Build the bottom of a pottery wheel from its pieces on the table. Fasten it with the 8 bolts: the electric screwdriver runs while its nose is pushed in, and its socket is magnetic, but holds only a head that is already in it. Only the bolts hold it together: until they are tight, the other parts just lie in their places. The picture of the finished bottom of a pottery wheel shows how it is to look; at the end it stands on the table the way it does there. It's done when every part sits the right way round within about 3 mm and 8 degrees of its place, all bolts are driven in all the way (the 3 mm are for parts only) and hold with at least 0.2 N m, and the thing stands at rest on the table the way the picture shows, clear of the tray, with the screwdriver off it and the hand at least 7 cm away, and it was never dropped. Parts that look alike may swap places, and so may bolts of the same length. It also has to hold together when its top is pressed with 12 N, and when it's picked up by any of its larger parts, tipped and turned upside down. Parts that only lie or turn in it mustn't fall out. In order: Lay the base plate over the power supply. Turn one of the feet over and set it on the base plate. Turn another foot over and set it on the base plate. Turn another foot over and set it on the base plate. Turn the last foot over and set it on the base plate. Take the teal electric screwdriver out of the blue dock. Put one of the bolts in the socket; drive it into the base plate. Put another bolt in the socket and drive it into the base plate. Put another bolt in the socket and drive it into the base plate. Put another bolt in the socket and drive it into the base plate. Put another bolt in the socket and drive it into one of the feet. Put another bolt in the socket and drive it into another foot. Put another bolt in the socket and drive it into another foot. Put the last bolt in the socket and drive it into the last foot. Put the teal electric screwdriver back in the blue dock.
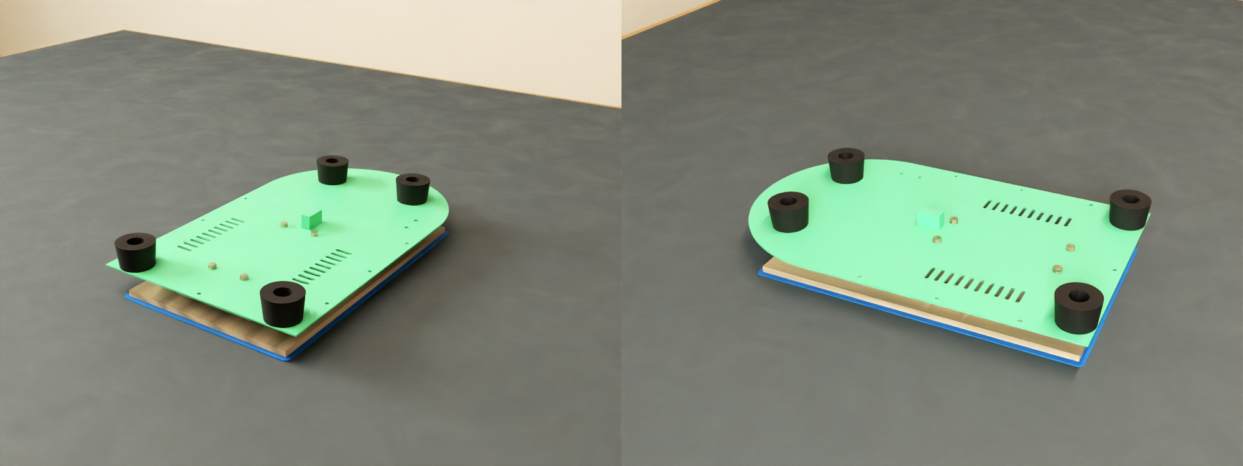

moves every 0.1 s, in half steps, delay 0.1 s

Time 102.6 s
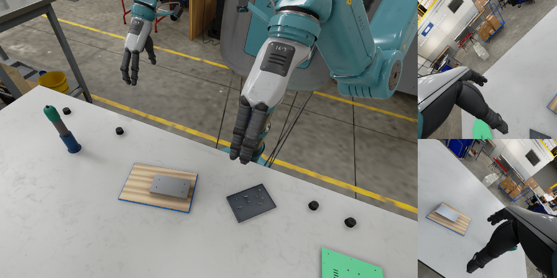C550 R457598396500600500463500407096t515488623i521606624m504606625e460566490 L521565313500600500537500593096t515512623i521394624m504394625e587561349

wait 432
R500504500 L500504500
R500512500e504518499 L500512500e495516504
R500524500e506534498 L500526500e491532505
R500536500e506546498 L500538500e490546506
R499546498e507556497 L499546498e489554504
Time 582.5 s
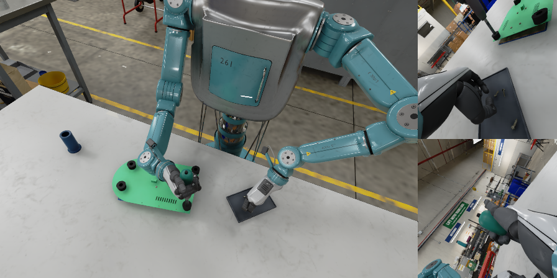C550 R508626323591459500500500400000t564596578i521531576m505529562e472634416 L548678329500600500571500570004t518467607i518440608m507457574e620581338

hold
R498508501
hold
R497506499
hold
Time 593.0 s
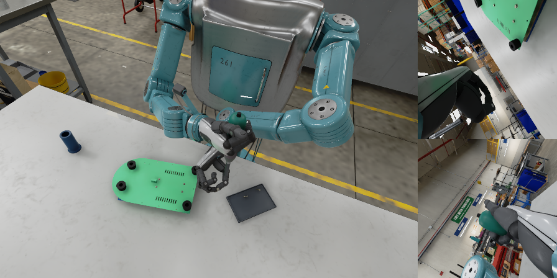C550 R532575325590457509510501401000t564597578i521530575m505529561e464626407 L514638320532523408594500533000t518462606i519449608m507456570e570584338

R500500500498500501500
hold
hold
hold
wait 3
Lt500499500
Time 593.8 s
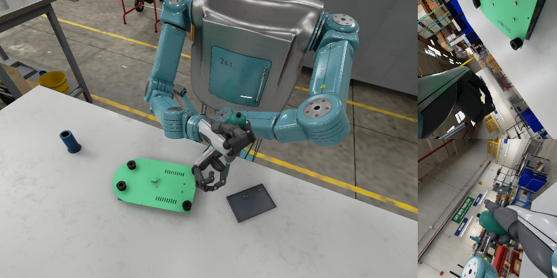C550 R532575325590457509510500401000t564597578i521530575m505529561e465626407 L513638320531521407595500532000t518462606i519449608m507456570e569584338

hold
hold
hold
hold
hold
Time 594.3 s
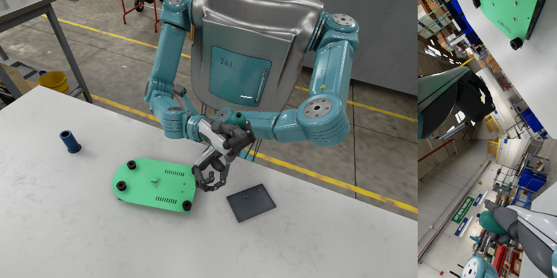C550 R532575325590457509510500401000t564597578i521530575m505529561e465626407 L513638320531521407595500532000t518462606i519449608m507456570e569584338

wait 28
R500500500501498502500 Le506508500
R496502501500494500500
R493506503500490500500 L500502500501500497500e508512499
R489510504500484500500 L500500500500500496500e508514499
R486512508499480503500 L500500500500500494500
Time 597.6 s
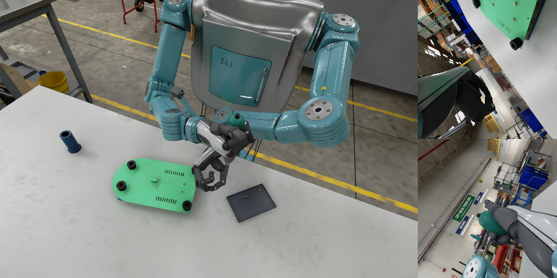C550 R530577325589457516518500402000t564597578i521530575m505529561e465626406 L513638320532521407595498532000t518462606i519449608m507456570e571587338

R485514510499476503500 Le509512501
R483514511499476503500
R484514508501476502500
R485514506501476502500
R486514508498474501500
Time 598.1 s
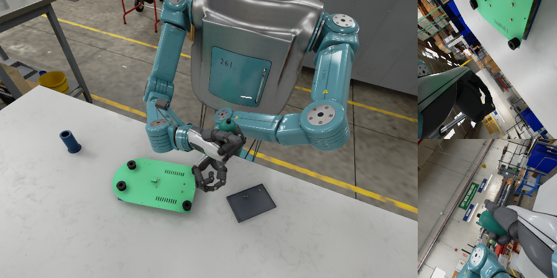C550 R526581328584457532536501407000t564597578i521530575m505529561e465623403 L513638320532520407595497532000t518462606i519449608m507456570e572588338

R490514506498474501500
R494512502499476503500
R500512500499476503500
R502512499499476503500e504462466
R504510499501480502500e499460470
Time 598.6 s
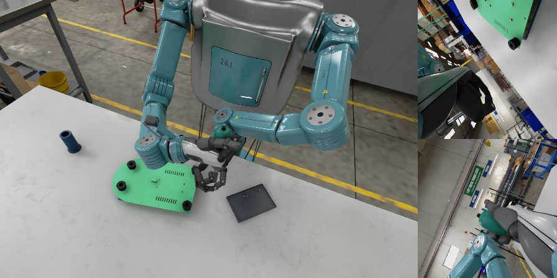C550 R524585330575458551556500417000t564597578i521530575m505529561e466616395 L513638320532520407595497532000t518462606i519449608m507456570e572588338

R502506499501486502500
R502504499498492501500
hold
hold
hold
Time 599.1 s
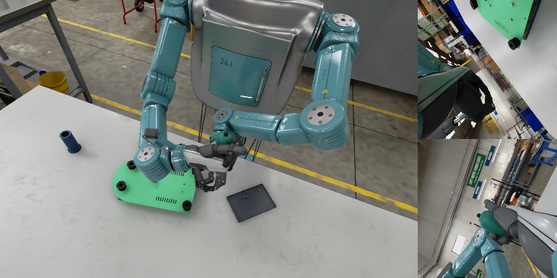C550 R524586330570458558564501423000t564597578i521530575m505529561e467611392 L513638320532520407595497532000t518462606i519449608m507456570e572588338

hold
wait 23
L501498502499500498500e506504500
L501494502501502497500
L503492501e514506497
L502490499501502497500
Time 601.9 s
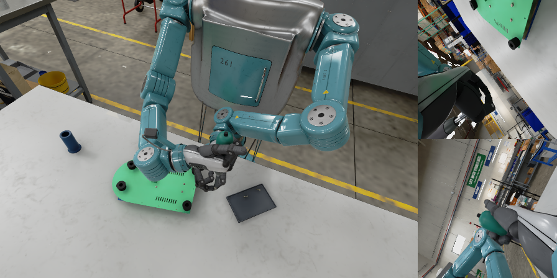C550 R524586330570458558564501423000t564597578i521530575m505529561e467611392 L513637320531520407595496531000t518462606i519449608m507456570e574589338

L502492499e515510499
hold
L501498502e511514502
L499498498
L499498498e509512501
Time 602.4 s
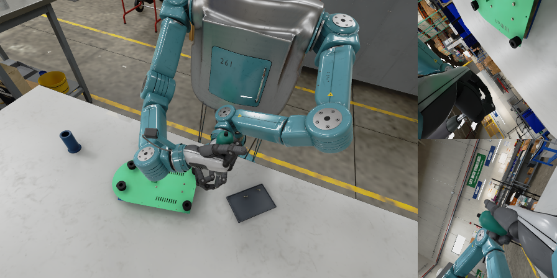C550 R524586330570458558564501423000t564597578i521530575m505529561e467611392 L514636320531520407595494531000t518462606i519449608m507456570e577591338

L500496500
hold
L501498502
hold
hold
L499500498
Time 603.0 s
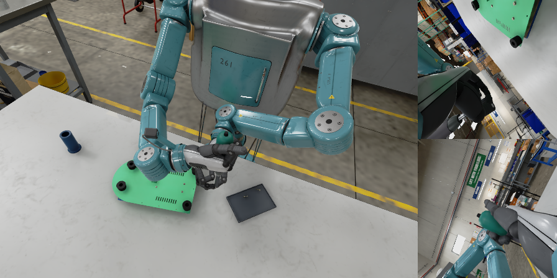C550 R524586330570458558564501423000t564597578i521530575m505529561e467612392 L514635320531520407595495530000t518462606i519449608m507456570e577592338

L502498499
hold
L501498502
L499498503
L496498501
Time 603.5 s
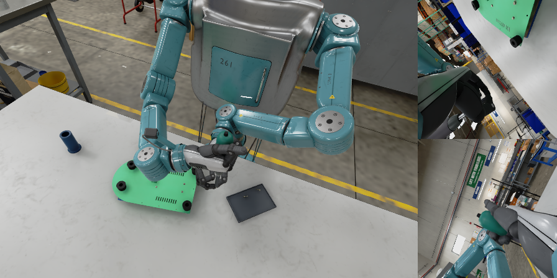C550 R524586330570458558564501423000t564597578i521530575m505529561e467612392 L514635320531520407595495531000t518462606i519449608m507456570e578592338

hold
hold
L502502499
L502504499
L502508499
L501510502
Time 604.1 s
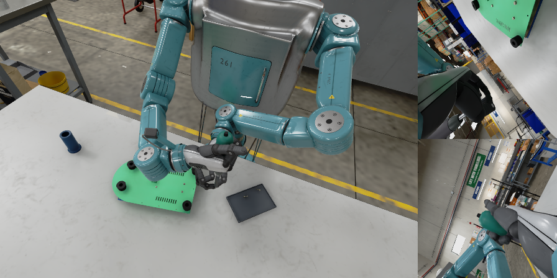C550 R524586330570458558564501423000t564597578i521530575m505529561e467612392 L514636320531520407595495531000t518462607i519449608m507456570e578592338

L501512502
L501510502
L498506501
L498502501t500498499
hold
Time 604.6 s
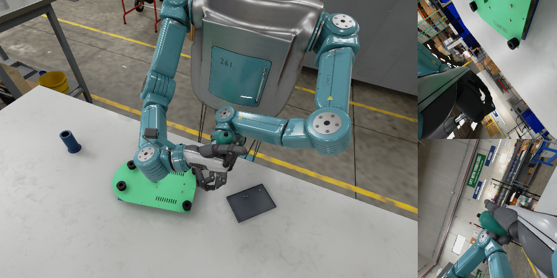C550 R524586330570458558564501423000t564597578i521530575m505529561e467612392 L513638320531520407595494531000t518461606i519449608m507456570e577594338

hold
hold
hold
hold
hold
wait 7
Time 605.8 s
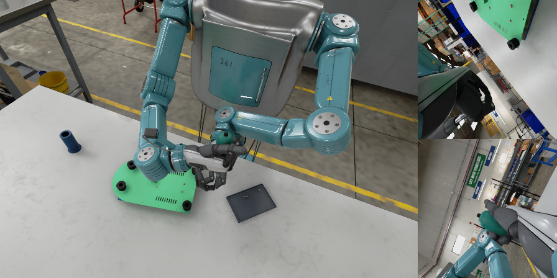C550 R524586330570458558564501423000t564597578i521530575m505529561e467612392 L514638320531520407595495531000t518461606i519449608m507456570e577594338

hold
hold
hold
hold
hold
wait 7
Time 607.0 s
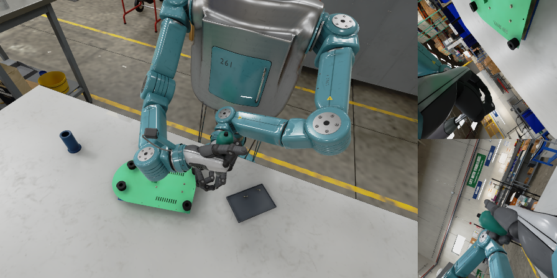C550 R524586330570458558564501423000t564597578i521530575m505529561e467612392 L514638320531520407595495531000t518461606i519449608m507456570e577594338

hold
hold
hold
hold
hold
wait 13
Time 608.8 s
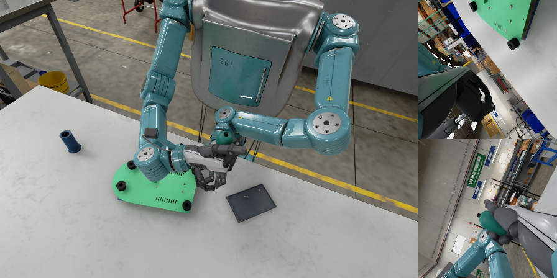C550 R524586330570458558564501423000t564597578i521530575m505529561e467612392 L514638320531520407595495531000t518461606i519449608m507456570e577594338

Re491494499 L500502500t500500499i500500499m500500501
Lt500503500i499496500m500500502
R498494501 L501504502t500505500i499491500
R498486501 L499508503t500505501i499491501m499500502
R500478500 L497508510m499500502
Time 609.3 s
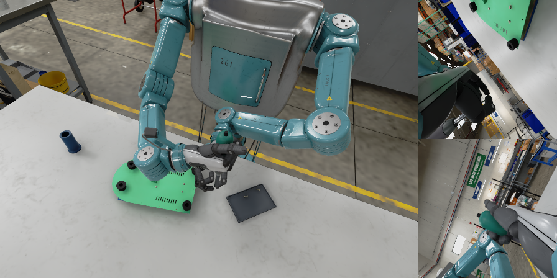C550 R524584330570458558564501423000t564597578i521530575m505529561e466611392 L513639320531520407595495531002t517465606i518441608m506457572e577594339

R503472501500500500500 L494506517m500500502
R500468506 L499506526503498503500t500501500e502526510
R494470513500504500500 L511510530507496506500m500500501
R488478524500508500500e463522527 L533514526512490515500
R480486538498512501500 L554516518519486521500
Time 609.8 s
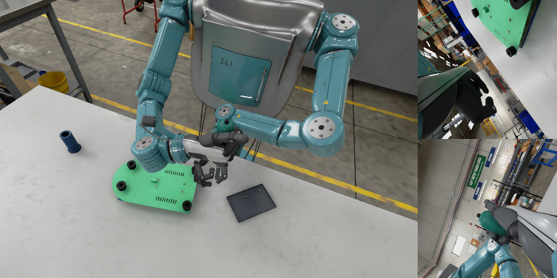C550 R523578332571457555562500421000t564597578i521530575m505529561e462613395 L516641326533527409594498534004t517467606i518439608m506457574e579600341

R477496552499514503500 L574522508523482527500
R476504561500516500500 L589526504527478532500
R482518558500518500500 L594526505527478532500
R488534547498520501500 L593526509527478532500
R496550534498524501500 L592526512527478532500e602500514
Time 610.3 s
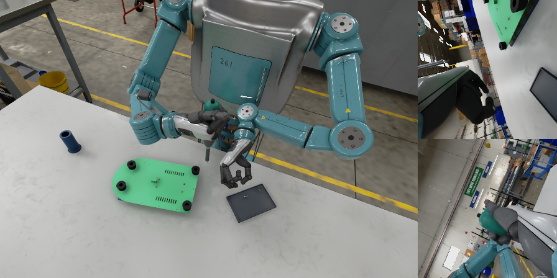C550 R518581345580458543548501412000t564597578i521530575m505529561e451625413 L539649329536557426585513552004t517467606i518439608m506457574e603605342

R500558522498528501500 L590526512525478531500
R499558515500530500500 L575526512527478532500
R495554515500534500500 L553528510530478533500
R491552516498536501500 L524532506531476537500
R489550515499536503500 L496534501532474539500e527498513
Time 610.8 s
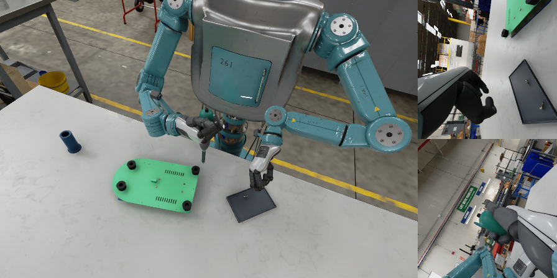C550 R517596349589458518520500402000t564597578i521530575m505529561e453636432 L555657333526584452566521572004t517467606i518439608m506457574e625603348

R487550516501536502500e518524575 L483536500535474540500
R487550516500538500500 L478536500535474542500
R488550518500536500500 L485538501535474542500
R489546517498530501500 L492538501535474540500
R491542514498524501500 L497540503531476537500
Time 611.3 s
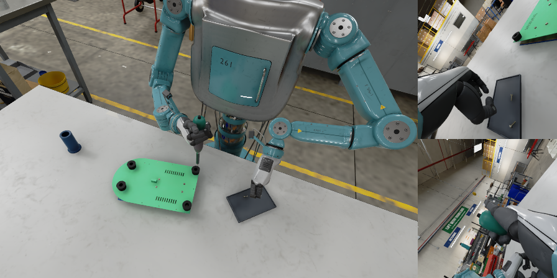C550 R513611353590458487485500401000t564597578i521530575m505529561e462642452 L549669335496599488537512592004t517467606i518439608m506457574e630605352

R495538508500516500500 L501542502528478534500
R498534505500508500500 L503542501524482529500e520500514
R499530503 L504538500519486523500
R500522500501500502500 L503530501513490517500
R500514500 L502522499509494512500
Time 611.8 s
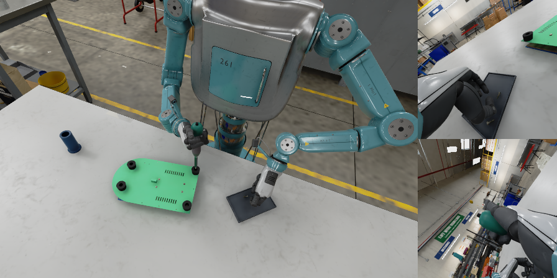C550 R513619353589458481480500402000t564597578i521530575m505529561e470644457 L549678335476597504522502597004t517467606i518439608m506457574e635606356

R502506499 L502512499505496507500
hold
R500500500
hold
L500500500
hold
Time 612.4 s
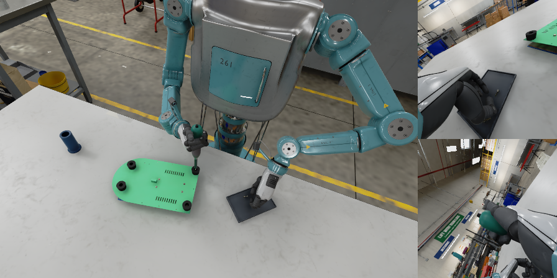C550 R513620353589458482480500402000t564597578i521530575m505529561e470644457 L549680335473596505521500598004t517467606i518439608m506457574e635606356

hold
hold
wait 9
R502502499
R502506499
R500508500
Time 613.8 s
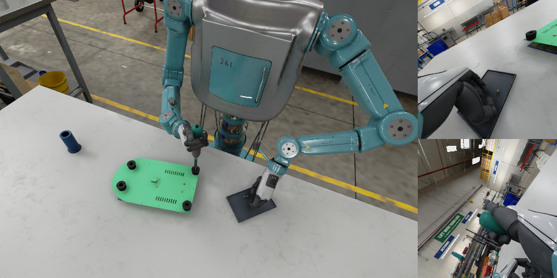C550 R513620353589458482480500402000t564597578i521530575m505529561e471644457 L549680335473596505521500598004t517467606i518439608m506457574e635606356

R500510500
R500510500
R500508500
R500504500
R500502500
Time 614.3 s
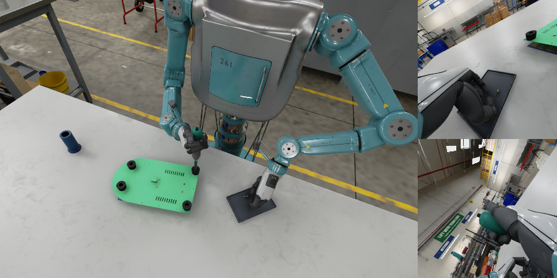C550 R513623353589458482480500402000t564597578i521530575m505529561e472644457 L549680335473596505521500598004t517467606i518439608m506457574e635606356

R500502500
R500502500
R500502500
R500504500
hold
R500506500
hold
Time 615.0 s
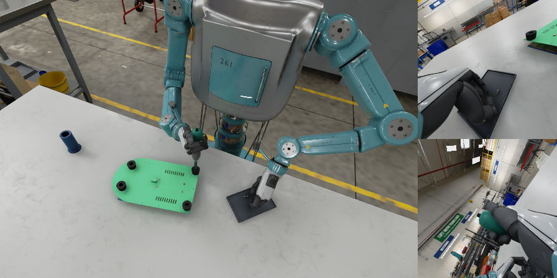C550 R513623353589459482480500402000t564596578i521530575m505529561e472644457 L549680335473596505521500598004t517467606i518439608m506457574e635606356

hold
hold
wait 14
R500500500e496500501
R500496500
R500492500
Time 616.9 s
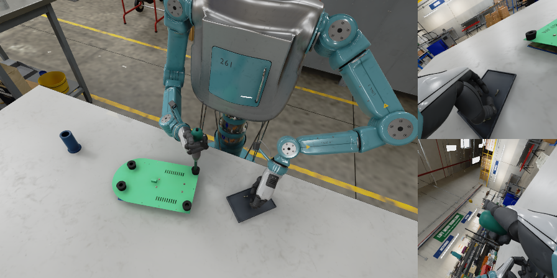C550 R513623353589459482480500402000t564596578i521530575m505530561e471644457 L549680335473596505521500598004t517467606i518439608m506457574e635606356

R500488500
R500486500
R500488500
R502486499
R502488499
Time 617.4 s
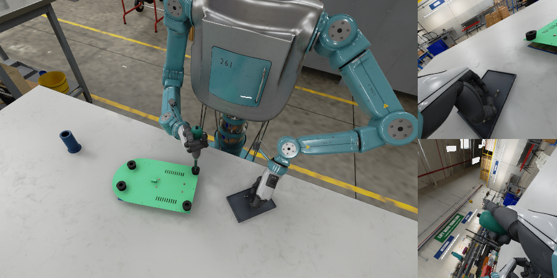C550 R513620353589458482480500402000t564596578i521530575m505529561e470644457 L549680335473596505521500598004t517467606i518439608m506457574e635606356

hold
hold
hold
hold
hold
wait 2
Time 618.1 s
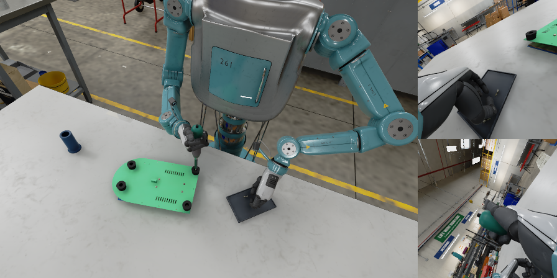C550 R513619353589458482480500402000t564596578i521530575m505529561e470644457 L549680335473596505521500598004t517467606i518439608m506457574e635606356

hold
hold
hold
hold
hold
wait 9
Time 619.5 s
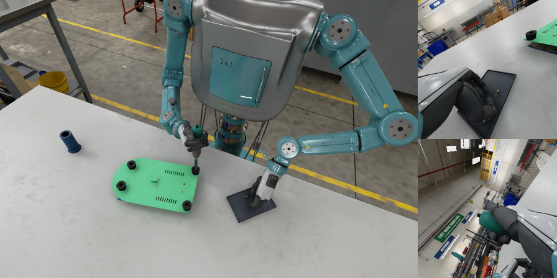C550 R513619353589458482480500402000t564596578i521530575m505529561e470644457 L549680335473596505521500598004t517467606i518439608m506457574e635606356

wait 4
R498502501
R499506503
R499510503
R501510502
R501510502
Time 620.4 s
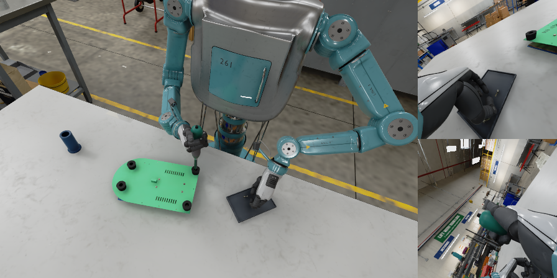C550 R512621353589458482480500402000t564596578i521530575m505529561e471644457 L549680335473596505521500598004t517467606i518439608m506457574e635606356

R501508502
R500506500
hold
R500502500
hold
